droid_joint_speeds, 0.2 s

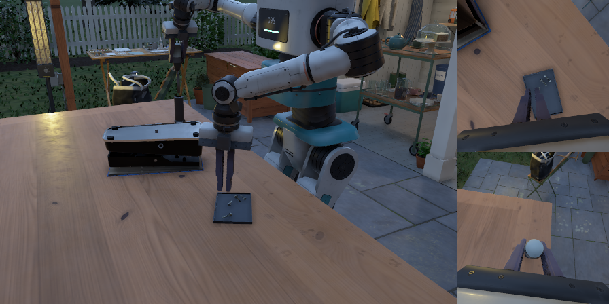R joints 127 70 -118 125 -97 112 -45, 360 -433 1030, 3 -50 -86, -100 -5 0, 37. L joints 86 63 -106 105 -95 69 102, 432 313 813, 1 -5 -100, -86 51 -4, 11. Torso joints 361. Base. Camera 754 1157 1282, -34 -86 -38, -93 37 0

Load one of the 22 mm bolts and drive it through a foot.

[0.00, 0.00, 0.00, 0.00, 0.00, 0.00, 0.00, 1.00, -0.06, 0.06, -0.11, 0.11, -0.26, 0.02, -0.22, 0.91, 0.000, 0.000, 0.000, 0.00]
